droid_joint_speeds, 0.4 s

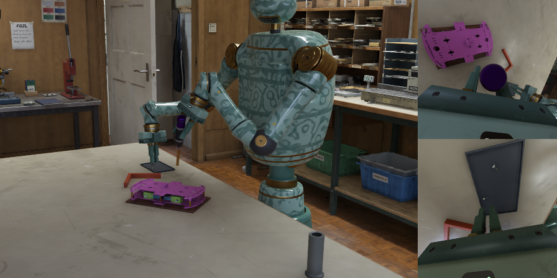R joints 8 46 -9 98 90 -107 -50, 385 -386 48, 2 18 -98, -99 -10 -4, 9. L joints 37 -4 -49 114 65 -140 127, 421 -60 232, 42 -26 -87, 20 -91 37, 31. Torso joints 364. Base. Camera 1194 1558 626, -47 -85 -23, -88 48 1

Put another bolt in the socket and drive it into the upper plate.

[-0.19, 0.16, 0.07, 0.03, -0.17, 0.05, -1.25, 0.91, 0.00, 0.00, 0.00, 0.00, -0.01, 0.01, -0.01, 1.00, 0.002, 0.000, 0.000, 0.000]
